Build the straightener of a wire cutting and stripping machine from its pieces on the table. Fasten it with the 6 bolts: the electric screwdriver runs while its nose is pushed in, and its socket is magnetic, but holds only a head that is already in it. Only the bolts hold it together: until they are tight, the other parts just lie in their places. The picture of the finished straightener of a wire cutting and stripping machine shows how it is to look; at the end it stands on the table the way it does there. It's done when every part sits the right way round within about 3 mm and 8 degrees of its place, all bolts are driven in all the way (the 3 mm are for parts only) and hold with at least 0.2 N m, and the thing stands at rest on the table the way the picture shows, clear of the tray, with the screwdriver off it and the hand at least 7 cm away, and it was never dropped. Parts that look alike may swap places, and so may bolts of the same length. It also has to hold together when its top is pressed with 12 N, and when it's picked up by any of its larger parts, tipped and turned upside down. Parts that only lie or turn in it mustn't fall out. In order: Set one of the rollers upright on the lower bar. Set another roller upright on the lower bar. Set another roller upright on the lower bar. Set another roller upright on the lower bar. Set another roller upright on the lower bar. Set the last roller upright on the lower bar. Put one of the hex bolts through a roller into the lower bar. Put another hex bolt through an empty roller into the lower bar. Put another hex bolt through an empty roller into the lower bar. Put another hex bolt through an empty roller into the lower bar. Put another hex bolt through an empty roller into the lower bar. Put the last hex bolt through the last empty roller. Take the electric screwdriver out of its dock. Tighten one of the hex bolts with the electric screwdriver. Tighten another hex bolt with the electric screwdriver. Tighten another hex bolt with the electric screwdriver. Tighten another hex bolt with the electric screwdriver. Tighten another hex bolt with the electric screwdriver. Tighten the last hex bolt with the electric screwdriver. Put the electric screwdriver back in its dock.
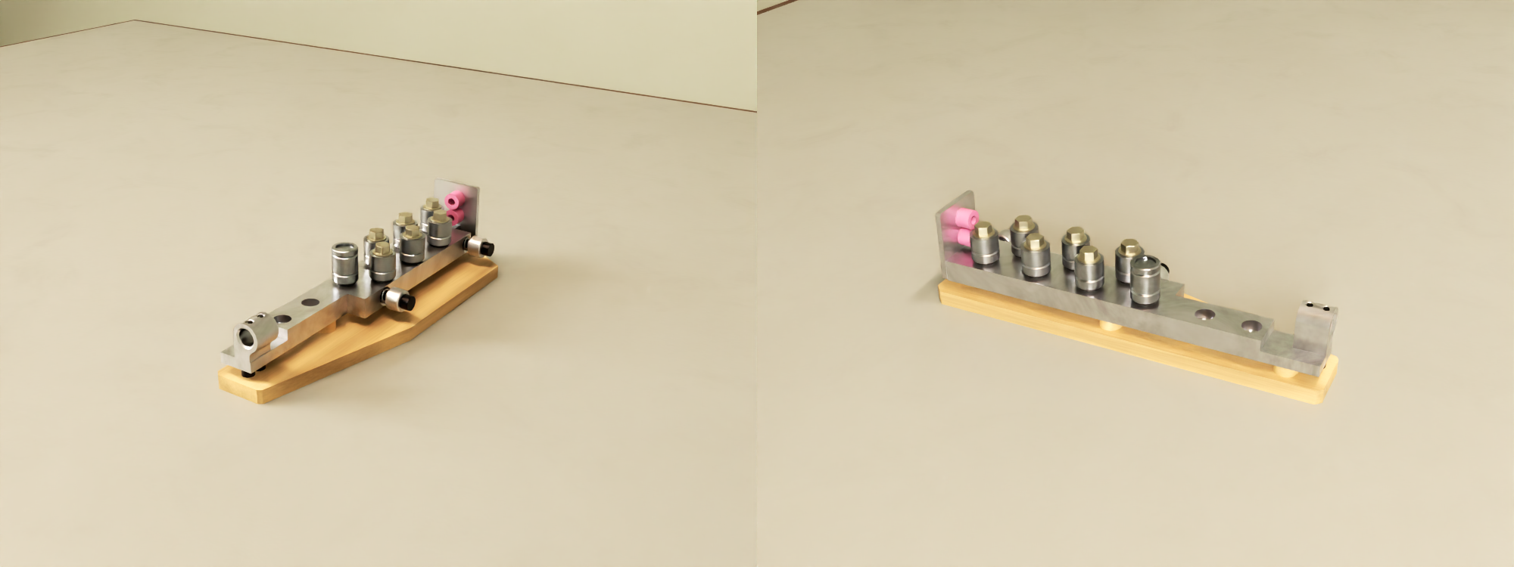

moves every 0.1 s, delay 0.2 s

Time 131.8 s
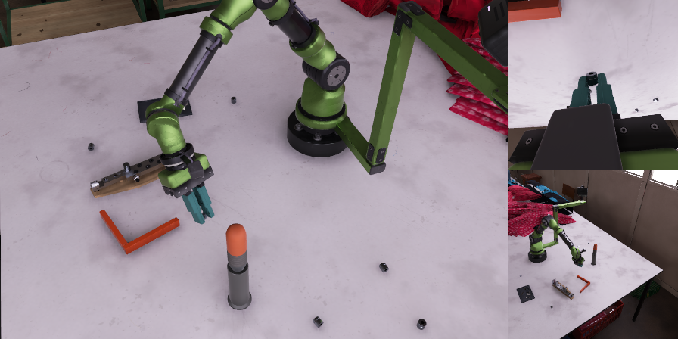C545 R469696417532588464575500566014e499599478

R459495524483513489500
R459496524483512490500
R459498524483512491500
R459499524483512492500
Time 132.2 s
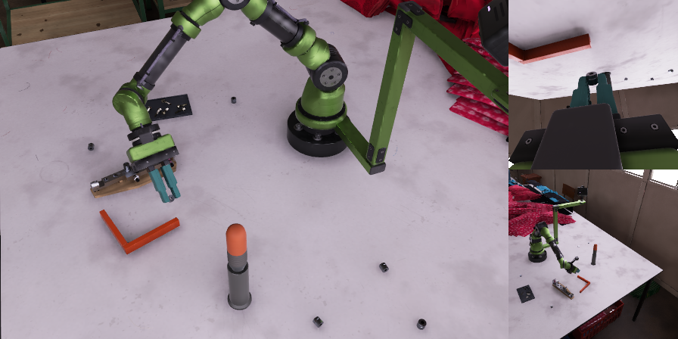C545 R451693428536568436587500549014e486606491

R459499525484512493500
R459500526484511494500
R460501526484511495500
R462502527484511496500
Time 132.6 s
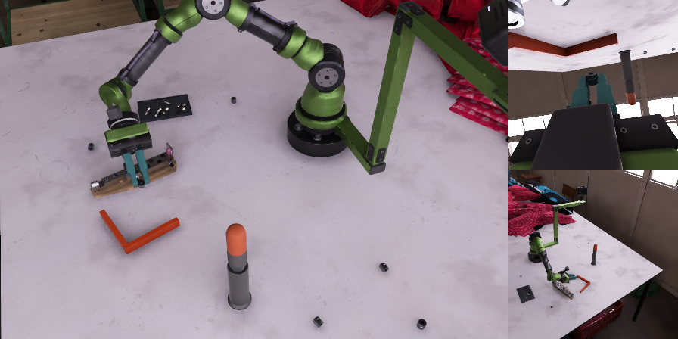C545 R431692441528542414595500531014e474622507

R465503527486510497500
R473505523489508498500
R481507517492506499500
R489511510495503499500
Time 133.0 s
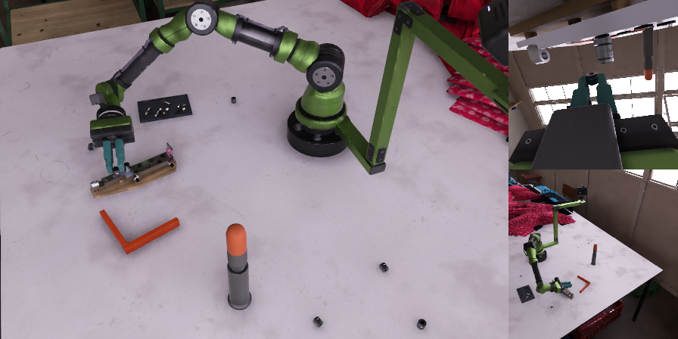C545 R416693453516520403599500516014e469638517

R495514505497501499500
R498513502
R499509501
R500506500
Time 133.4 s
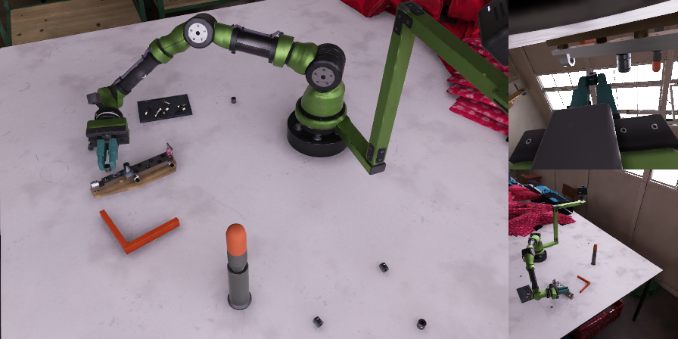C545 R412698457513513402599500513014e468645518

hold
hold
hold
hold
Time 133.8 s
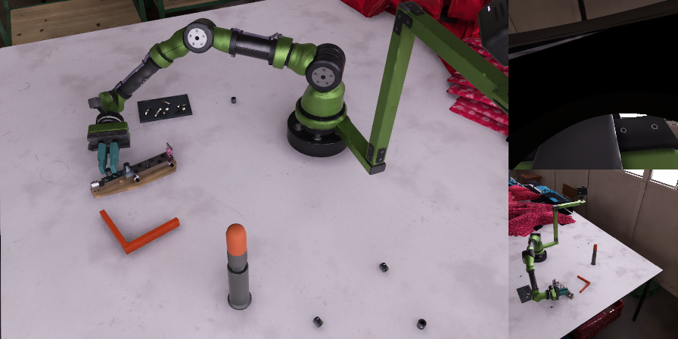C545 R411700457512513402599500512014e467647518

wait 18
R501502499501500500500
R501505499502500501500
R500506499
R500505499
R500504500
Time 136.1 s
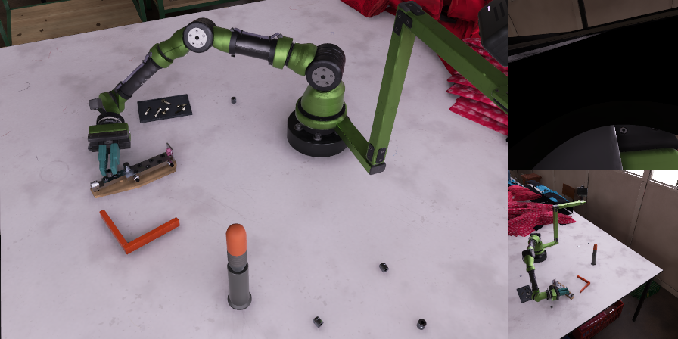C545 R412701457512515402599500512014e467647518

R500503500500500500504
hold
R500501500
hold
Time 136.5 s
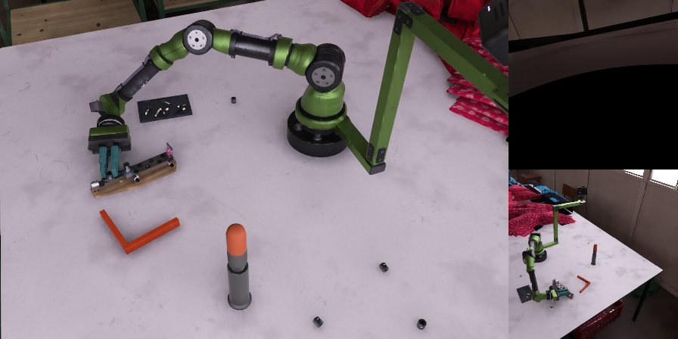C545 R412703457512515402599501512014e467648518

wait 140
R500499500
R500497501
R499493503
R499488506501500500500
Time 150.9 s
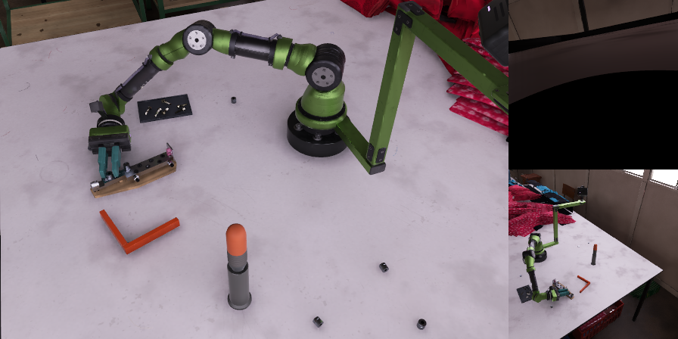C545 R412703457512515402599501512018e467648518

R499486507502499500500
R499488505505497501500
R500492503508495502500
R500495501513491503500
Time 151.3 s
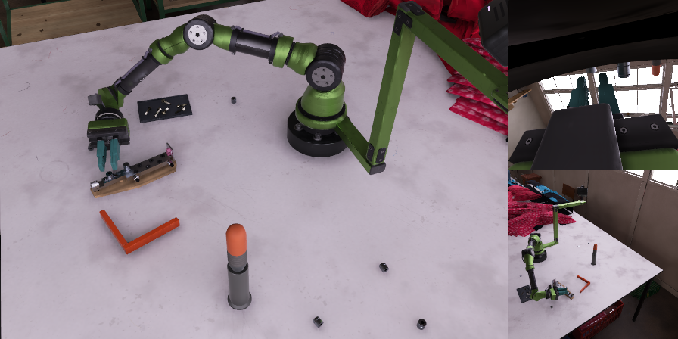C545 R411699459513517402599500513018e468644519

R500498500518488504506
R500499499521486506500
R500500499522485508500
R500501499522484509500
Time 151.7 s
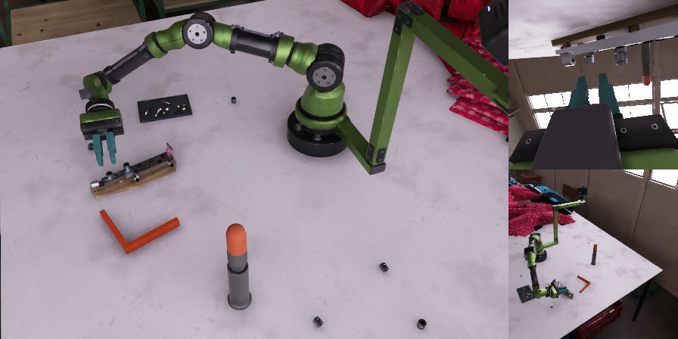C545 R411696460524536410597501525018e468641513

R500501499522484511500
R500501499521485512500
R499500499519485513500
R499500499519484514500
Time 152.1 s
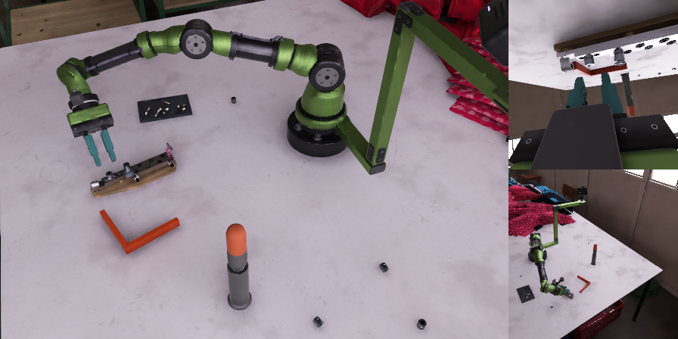C545 R411696459535570438587501550024e467639499

R499500499518484515500
R499500500517485517500
R499501500516485518500
R499500499515485518500
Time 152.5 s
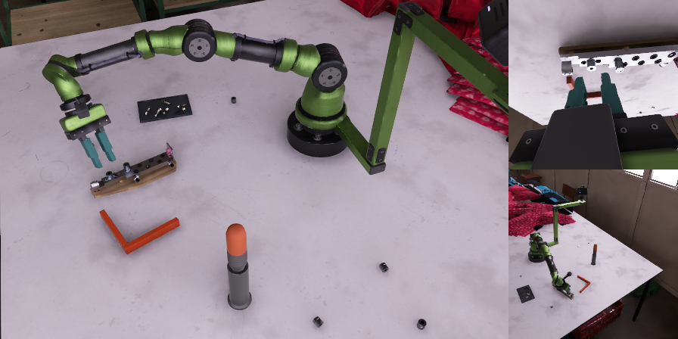C545 R411697459531588465574500567024e469634491

R499500499513486517500
R499500499510489514500
R499502500507492511500
R499505500504495506500
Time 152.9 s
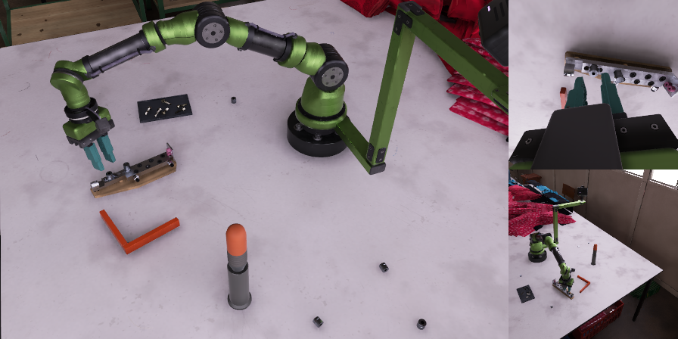C545 R410697459511599491557501582024e477620483

R500508500502498503500
R501508500
R501505500
hold
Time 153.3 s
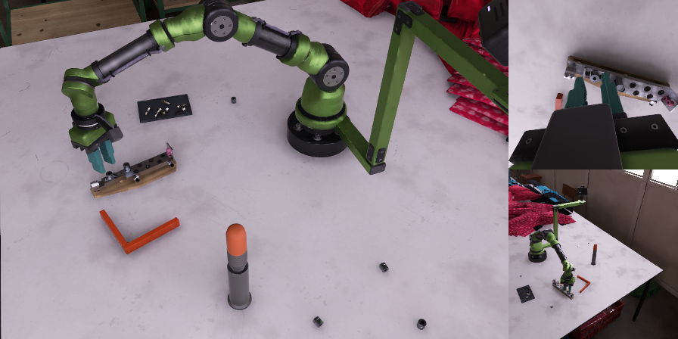C545 R410699459500600499550500586024e481616480

hold
hold
hold
hold
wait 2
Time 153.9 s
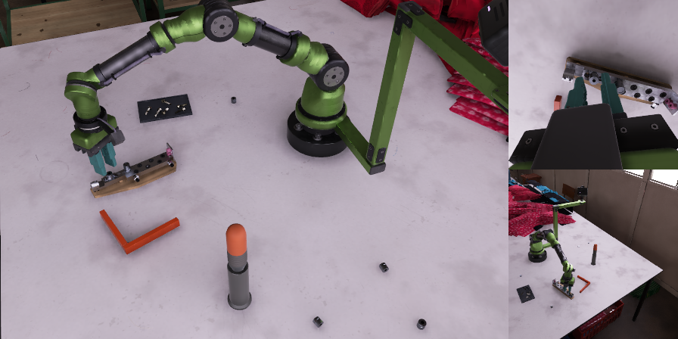C545 R410700459500600499550500586024e481616480

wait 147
R500502500
R499505501
R499508501
R499510500500499500500
R499510500
R499508500
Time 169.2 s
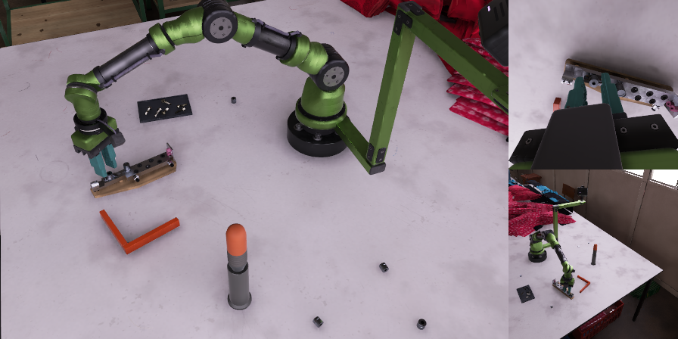C545 R410702459500600499550500586024e480617480

R500505500
hold
hold
R500500500500500500497
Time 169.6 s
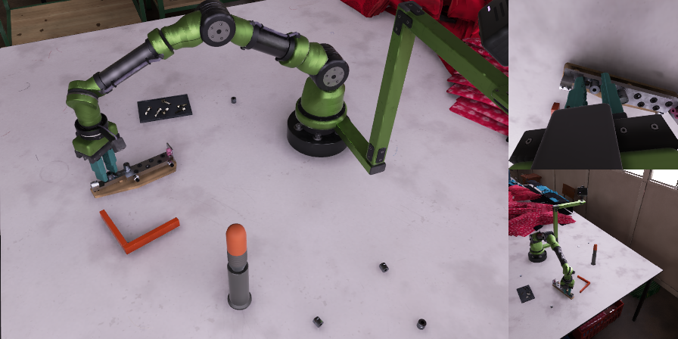C545 R410706459500600499550500587024e479619480

hold
hold
hold
R500500500500500500497
hold
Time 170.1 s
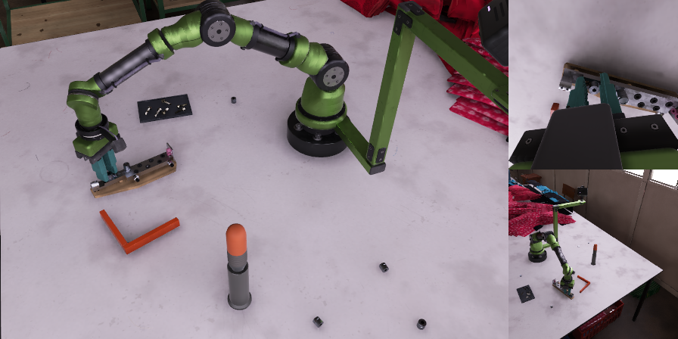C545 R410706459500600499550500587021e479619480

R500500500500500500497
hold
R500500500500500500497
hold
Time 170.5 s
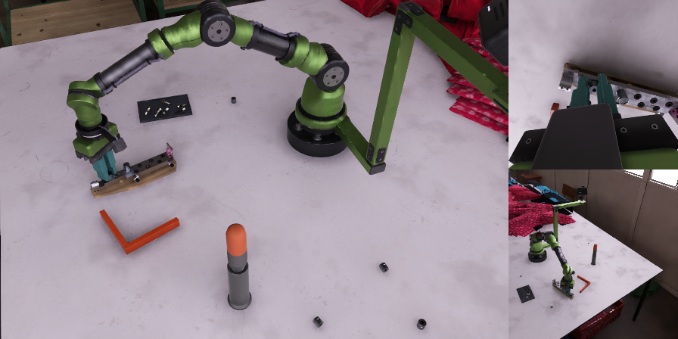C545 R410706459500600499550500587014e479619480

R500500499500500500497
hold
R500500500
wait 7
R500499500
R500497500
R500494500
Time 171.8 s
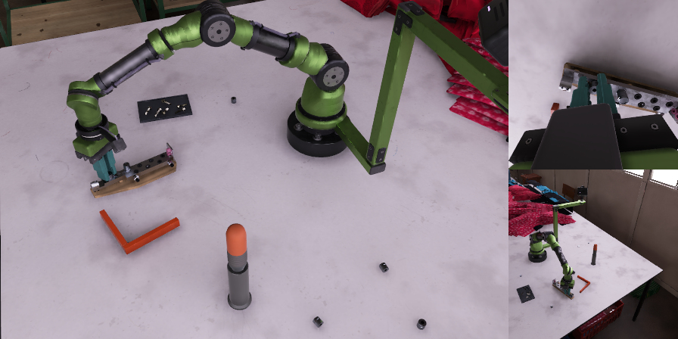C545 R410706459500600499550500587014e479619480

R500489500
R502485501500499500500
R507485504500496500500e507487508
R513486509500493500500
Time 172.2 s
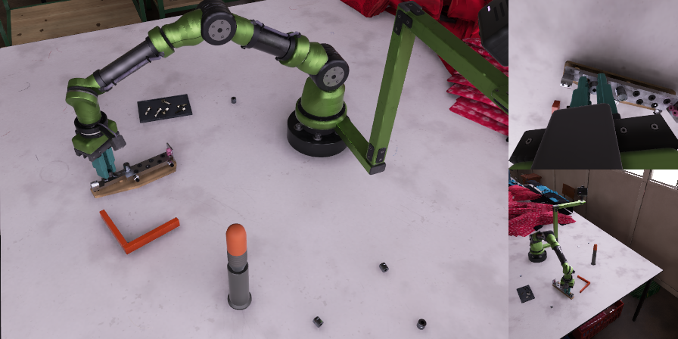C545 R410703459500600499550500587014e480618480

R521488515500488500500
R528490520500484500500
R533492523500482500500
R536494523500480499500
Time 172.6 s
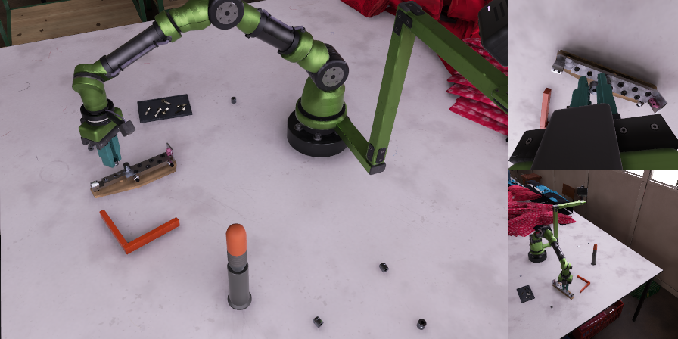C545 R417696464500600499537501593014e487606486

R536499521501480499500
R532504518501482500500
R525508514500487500500
R517511510500491499500
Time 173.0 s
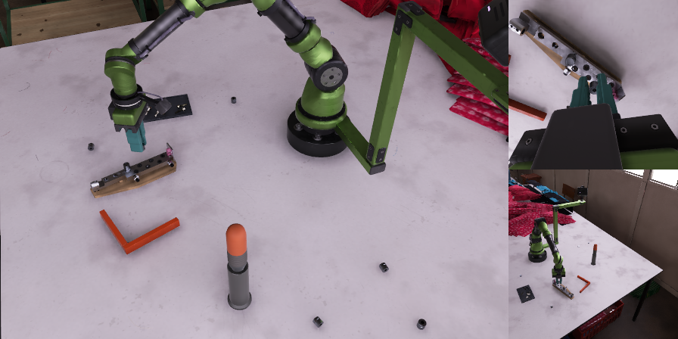C545 R431695472500600500512500599014e495598491

R509514505500495499500
R503514502
R500511500
R500508500
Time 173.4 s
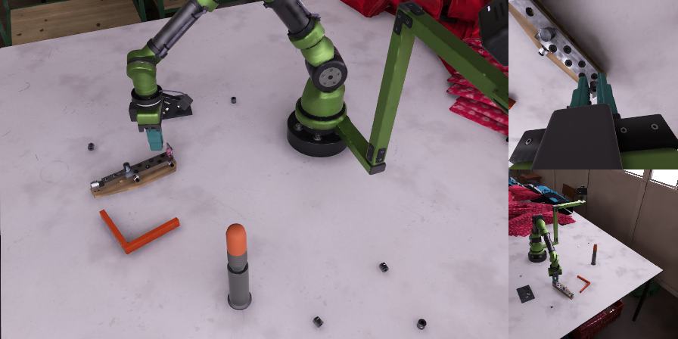C545 R439699476500600500497500600014e499595494

hold
hold
hold
hold
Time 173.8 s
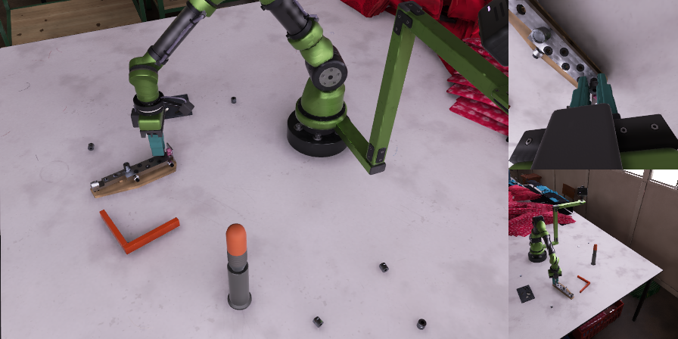C545 R439703476500600500497500600014e497596494

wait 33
R500501500
R500502500501500501500
R500504500
R500505500500500501500
R500505500500500501500
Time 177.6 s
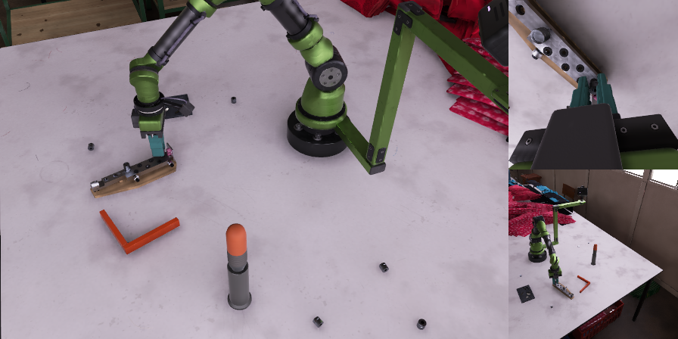C545 R439703476499600500497500600014e497596493

R500503500
R500502500500500500504
hold
hold
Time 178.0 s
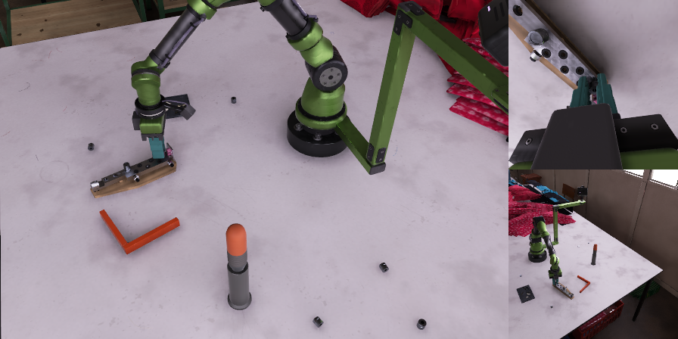C545 R439705476498600501497499600014e497597493

hold
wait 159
R500499500
R500496500
R500491500
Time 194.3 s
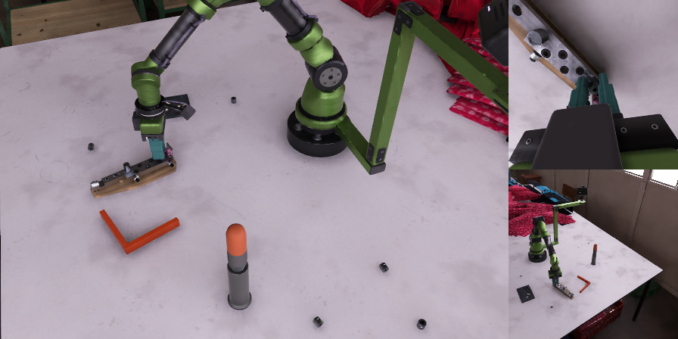C545 R439705476499600500497500600018e496597493

R500486501
R501485505500503501500
R502487512500508501500
R506489520500513502500
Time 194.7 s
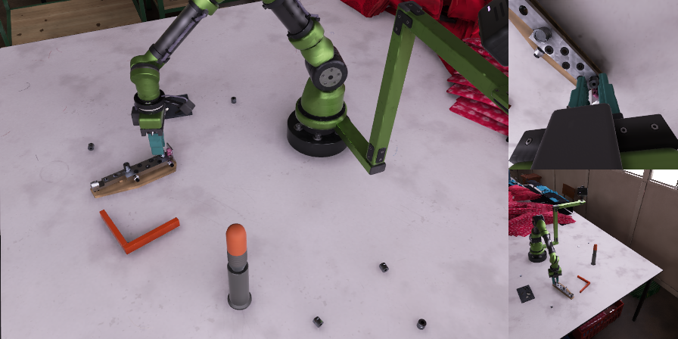C545 R439701477498600500497500600018e498596494

R509491527501519503500
R512492533501524504506
R514493536501527505500
R515494537502528505500
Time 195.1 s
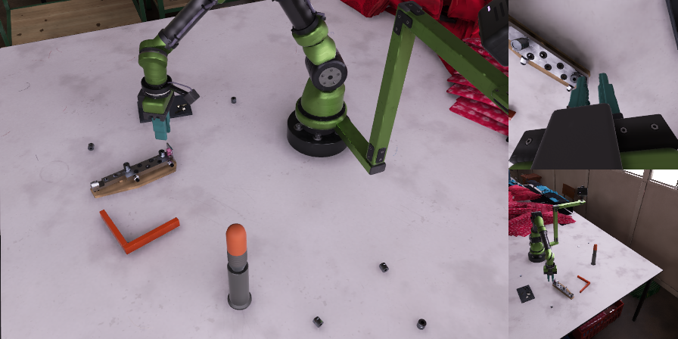C545 R442696486495600502521499598018e505591496

R516496537502528504500
R518499536503528504500
R519501534503529504500
R521501532504528503500
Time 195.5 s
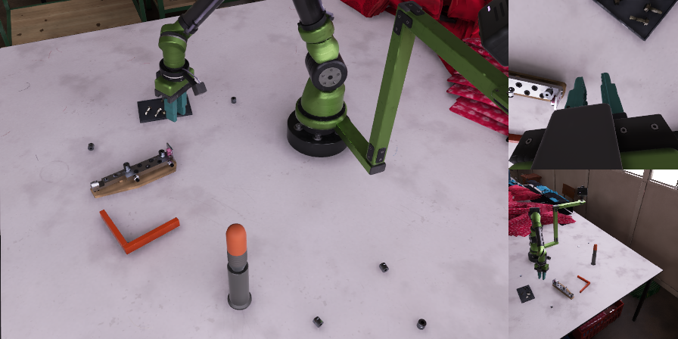C545 R449694503490599508559500581024e514587498

R522501530504528503500
R523502528504529503500
R523503527504529502500
R522503526505529501500
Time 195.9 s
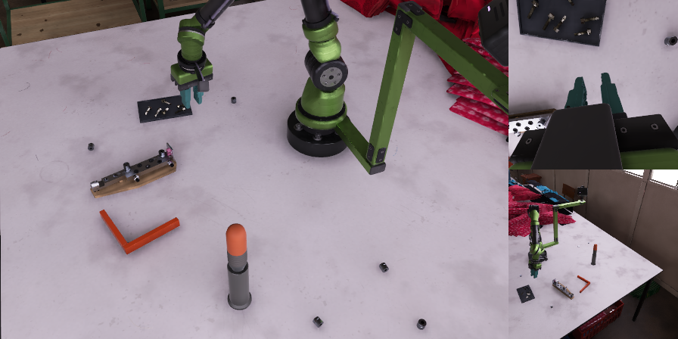C545 R459695516490598518587500548024e520585499

R522504525505529501500
R523506524505528500500
R523508523505528500500
R523510522505528500500
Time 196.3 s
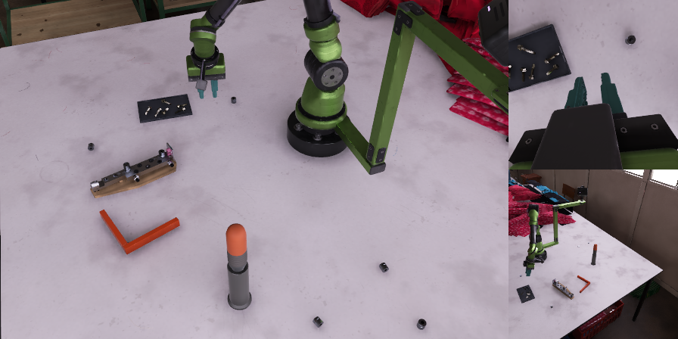C545 R469696527498596527600500507024e522584499

R523511520505528499500
R520511516504524498500
R516510512503519499500
R511509508503513499500
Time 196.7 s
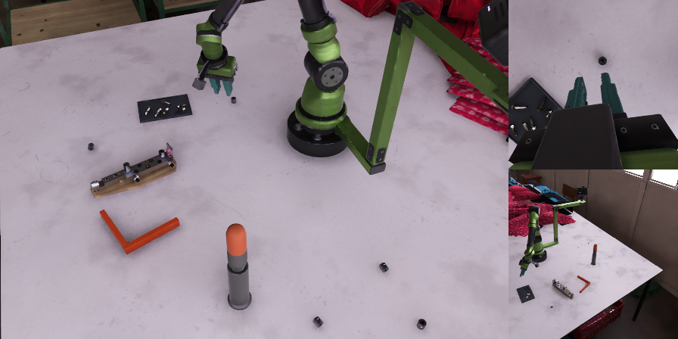C545 R479701536512594532594500466024e518586498

R506509504502507499500
R503509501500503500500
R501508500500501500500
R500505500
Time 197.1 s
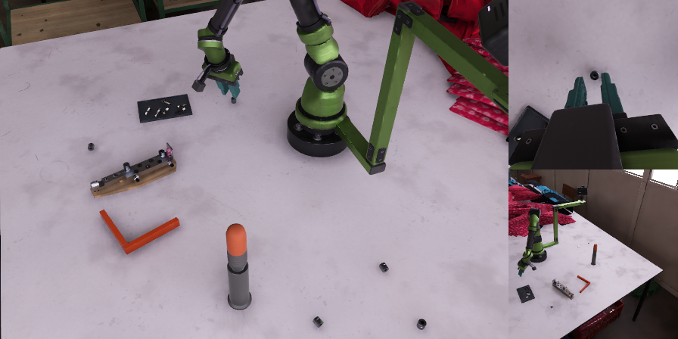C545 R484705539518593532587500450024e512588497

hold
hold
hold
hold
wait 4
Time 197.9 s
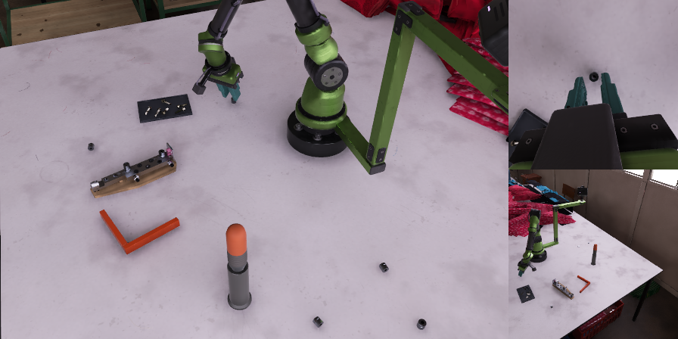C545 R484707539519593532587500450024e510589497

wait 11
R500503500
R500507500e495502503
R501510500
R501511500
R501509500
R500506500
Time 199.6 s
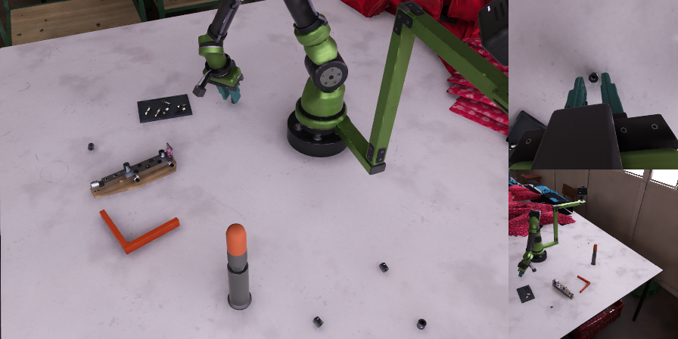C545 R484709539519593532587500450024e507590498

hold
hold
R500500501500500500497
hold
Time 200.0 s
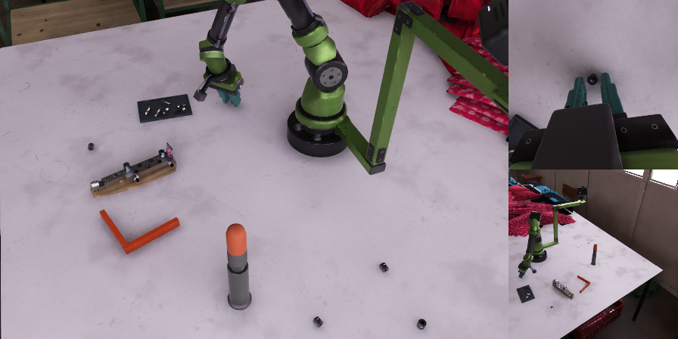C545 R484712539519593532587500450024e505591498

R500500500
R500500500500500500497
hold
R500500500500500500497
hold
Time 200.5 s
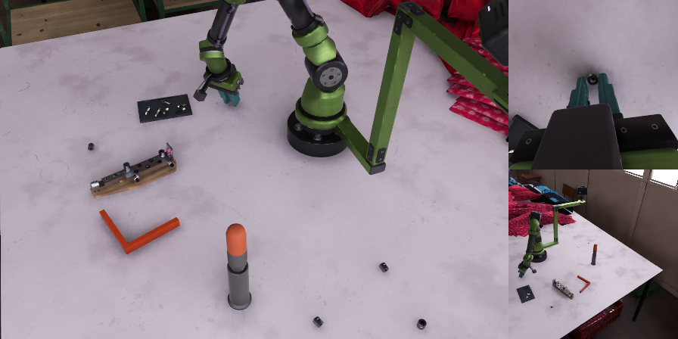C545 R484712539519593532587500450018e505591498

R500500500500500500497
hold
R500500500500500500497
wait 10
R500499500
R500496499
R500492499
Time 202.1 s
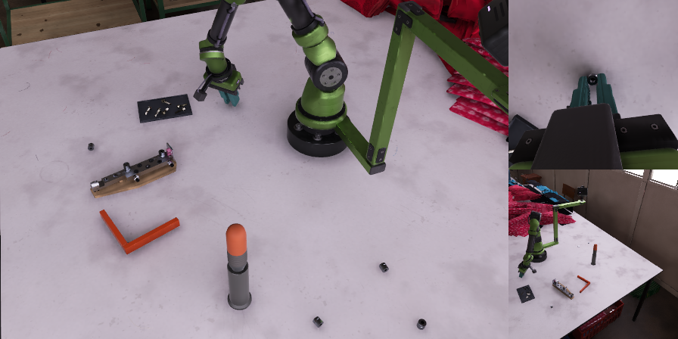C545 R484712539519593532587500450014e505591498

R500487500499500501500
R498485499497498502500
R494486496494496503500
R488489492490494504500
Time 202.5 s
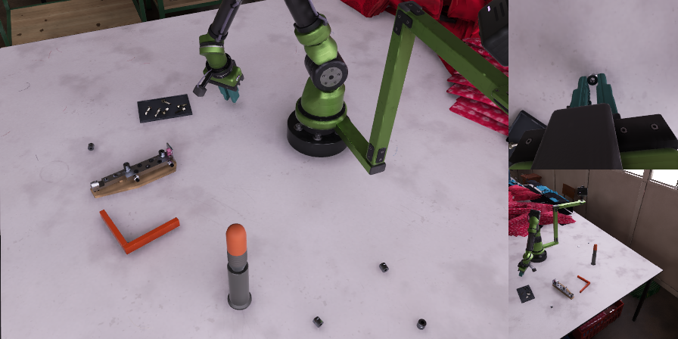C545 R484708539517593531587500450014e508589498

R483489488484491506500
R480490485480488508500
R477491482477486509500
R477494479475485508500
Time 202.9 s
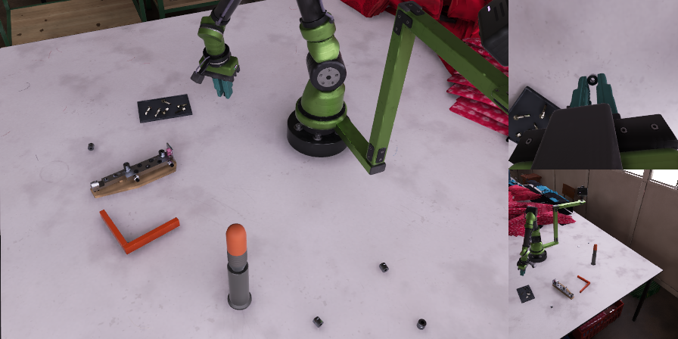C545 R478703535507599515592499461014e517586503

R477496477474485507500
R477497475473485505500
R478498473473485504500
R479500472473485502500
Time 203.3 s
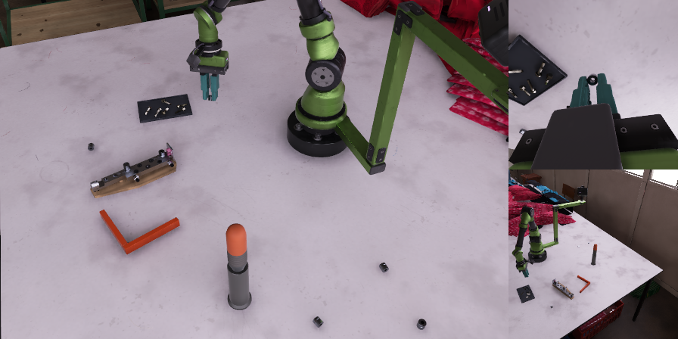C545 R468700526496597478598500481014e517587510

R481500471474485501500
R482501470474485499500
R483503469473486498500
R485506468474486496500
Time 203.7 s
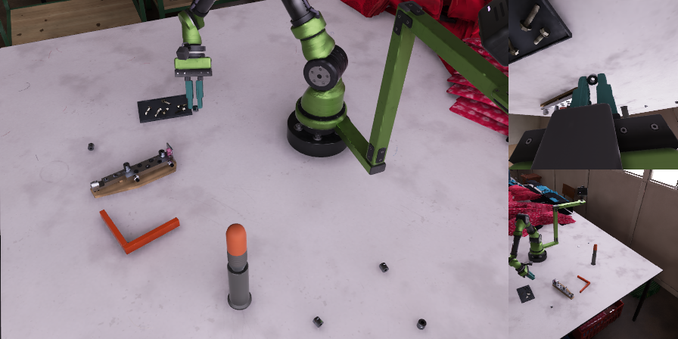C545 R457700512505578438600500507014e501597523

R487508468475486495500
R489508471478488495500
R492508476482491495500
R495508483487493496500
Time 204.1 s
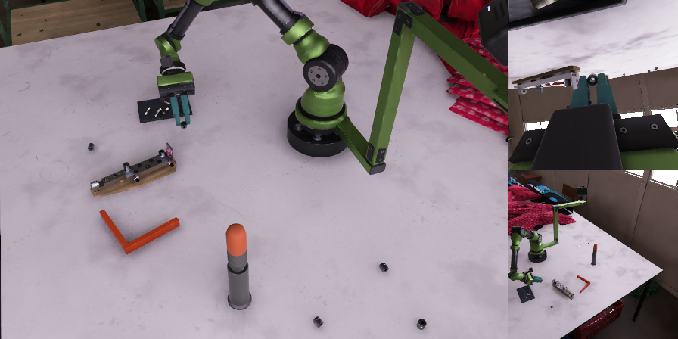C545 R452702500521552418597500525014e490611530

R497509490493496498500
R499509495
R500508499
R500506501500500500500
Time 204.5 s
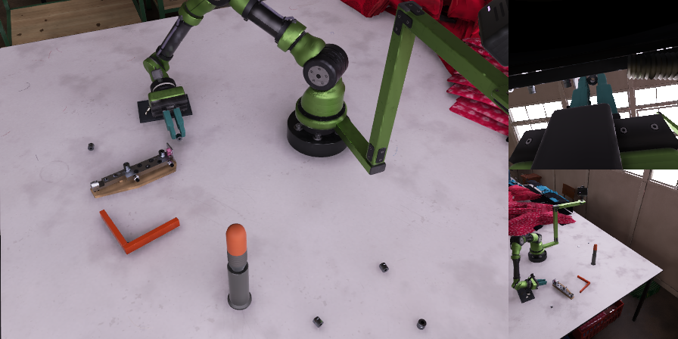C545 R450706494531537413594501534014e481624534

hold
hold
hold
hold
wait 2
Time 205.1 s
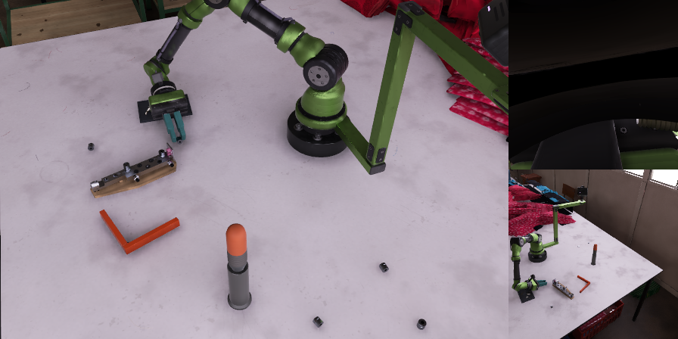C545 R450708494531537413594501534014e480626534

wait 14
R500501500
R500503500499500500500
R500504500
R500505500
R500505500
R500503500500500500510
